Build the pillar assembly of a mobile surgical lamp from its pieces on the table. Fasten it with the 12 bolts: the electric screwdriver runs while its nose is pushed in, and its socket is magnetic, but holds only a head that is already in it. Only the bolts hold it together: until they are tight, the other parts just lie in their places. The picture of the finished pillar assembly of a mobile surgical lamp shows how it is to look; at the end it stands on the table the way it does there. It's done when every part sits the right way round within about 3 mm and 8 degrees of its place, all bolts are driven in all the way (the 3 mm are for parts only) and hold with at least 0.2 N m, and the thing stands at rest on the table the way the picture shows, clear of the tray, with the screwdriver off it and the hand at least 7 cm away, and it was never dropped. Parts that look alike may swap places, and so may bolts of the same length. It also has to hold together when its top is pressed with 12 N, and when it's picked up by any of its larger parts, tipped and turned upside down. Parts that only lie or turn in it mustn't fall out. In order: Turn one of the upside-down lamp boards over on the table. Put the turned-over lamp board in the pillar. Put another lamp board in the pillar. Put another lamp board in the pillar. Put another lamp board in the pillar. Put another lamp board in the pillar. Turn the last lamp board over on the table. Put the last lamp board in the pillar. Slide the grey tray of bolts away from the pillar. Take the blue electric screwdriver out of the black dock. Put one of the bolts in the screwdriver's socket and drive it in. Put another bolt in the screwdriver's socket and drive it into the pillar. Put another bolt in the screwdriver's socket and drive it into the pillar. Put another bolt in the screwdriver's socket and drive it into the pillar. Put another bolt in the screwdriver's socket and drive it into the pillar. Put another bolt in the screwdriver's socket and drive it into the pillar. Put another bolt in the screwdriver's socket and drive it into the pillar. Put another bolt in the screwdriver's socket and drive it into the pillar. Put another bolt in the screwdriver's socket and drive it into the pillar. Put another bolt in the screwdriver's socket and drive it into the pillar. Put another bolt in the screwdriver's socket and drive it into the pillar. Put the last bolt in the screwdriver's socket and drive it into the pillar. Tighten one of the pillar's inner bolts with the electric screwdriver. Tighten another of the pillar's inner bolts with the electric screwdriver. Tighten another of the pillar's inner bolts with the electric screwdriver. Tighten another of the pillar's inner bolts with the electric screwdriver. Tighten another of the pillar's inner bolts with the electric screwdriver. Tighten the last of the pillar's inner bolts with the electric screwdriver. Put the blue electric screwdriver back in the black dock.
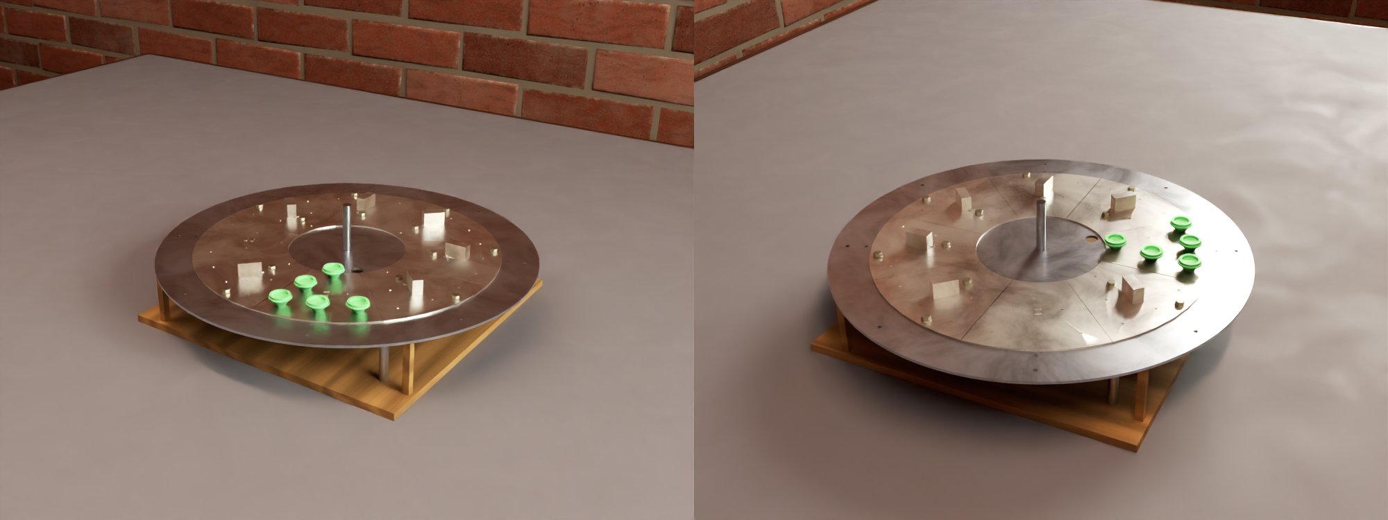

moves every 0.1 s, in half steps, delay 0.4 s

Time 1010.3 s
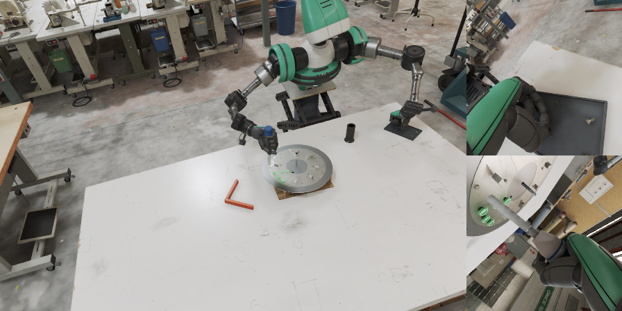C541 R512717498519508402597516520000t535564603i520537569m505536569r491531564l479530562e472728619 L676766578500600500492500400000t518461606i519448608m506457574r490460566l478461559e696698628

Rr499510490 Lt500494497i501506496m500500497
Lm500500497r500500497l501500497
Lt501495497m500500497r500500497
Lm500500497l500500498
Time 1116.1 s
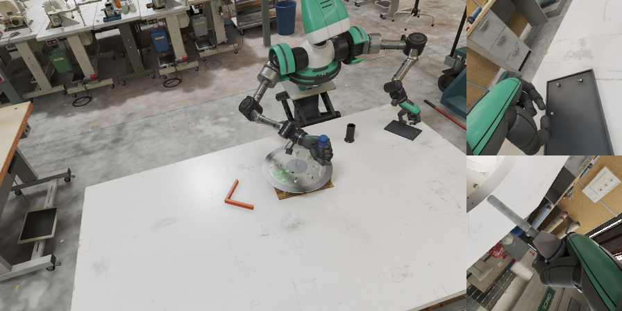C541 R562717474518508402597516519000t535564603i520537569m506536569r491532564l479530562e492722589 L686763580500600500408500539003t517466606i518440608m506457574r490460566l479461560e710696659

Ri501506487
Rm500507488
hold
hold
hold
Rr499510491
hold
hold
Rm501507488l500509487
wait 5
Ri501506487 L498502494500498500500
Rm500507488 L497506487500496500500
L496510485
L497512490500498500500
L501512494500498500500
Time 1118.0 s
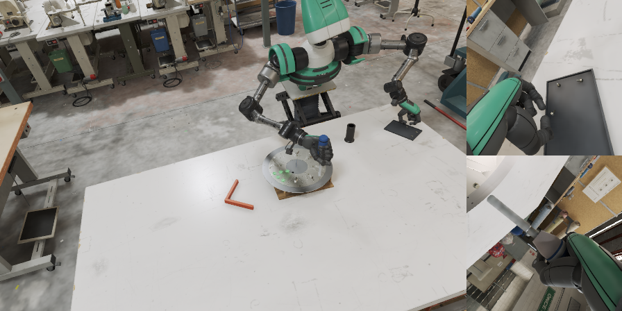C541 R562717474518508402597516519000t535564603i520537569m506536569r491532564l478530562e492722589 L686763580500600500408500539003t517466606i518440608m506457574r490460566l479461560e710696659

L502510499
hold
Rm499507488 L500502503
hold
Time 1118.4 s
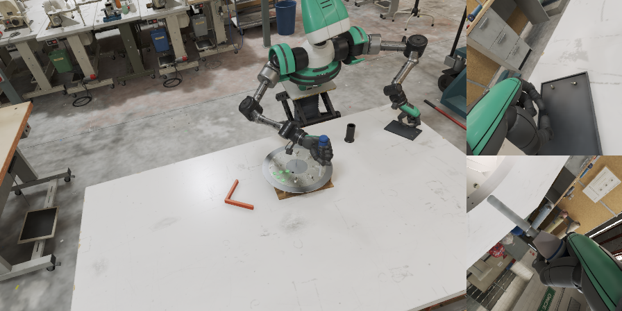C541 R562717474518508402597516519000t535564603i520537569m506536569r491532564l478530562e492722589 L685766577499600501407499537003t517466606i518440608m506457574r490460566l479461560e709697655

Li499501500
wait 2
Lt500498500i500502500
Rm500507488 Lt500496500i500505500
Lt500496500i501505500
Li501505500
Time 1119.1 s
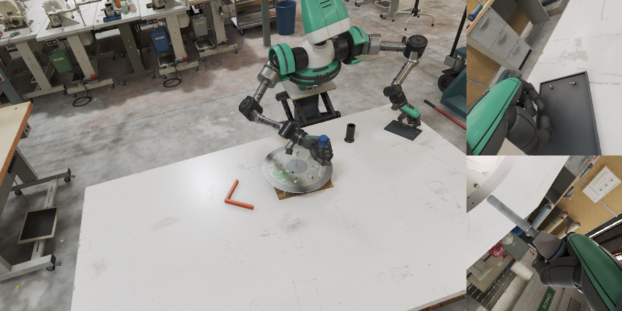C541 R562717474518508402597516519000t535564603i520537569m505536569r491532564l478530562e492722589 L685766577500600500407500537002t517466606i518440608m506457574r490460566l479461560e709697655

L500500503t500498500i501505500
hold
Lt500497500
L500500500t500501500
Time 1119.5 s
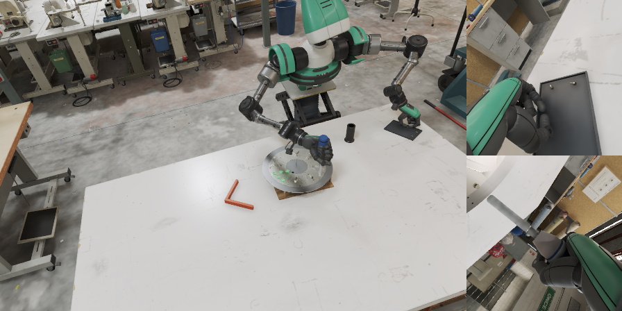C541 R562717474518508402597516519000t535564603i520537569m505536569r491532564l478530562e492722589 L685766577500600500407500537000t517462606i519445608m506457574r490460566l479461560e709697655

Rm501507488 Lt500498498i500503498m500499499r500500499l500500499
Lt501496497i501505497m500500497r500500497l500500497
Lt501494497i501506496m500500497l501500497
Lm500500497r500500497
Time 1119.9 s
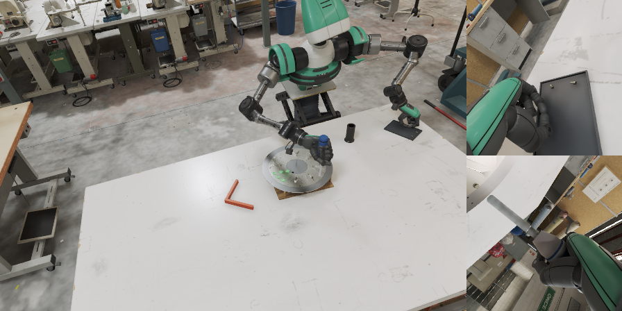C541 R562717474518508402597516519000t535564603i520537569m505536569r491532564l478530562e492722589 L685766577500600500407499537000t517461607i519448608m506457574r490460566l479461560e709697655

Lm500500497r500500497l501499498
Lm500500497r500500497l500500498
Lm500500497r500500497l500500498
Rm500507488 Lm500500497r500500497l500500498e497548513
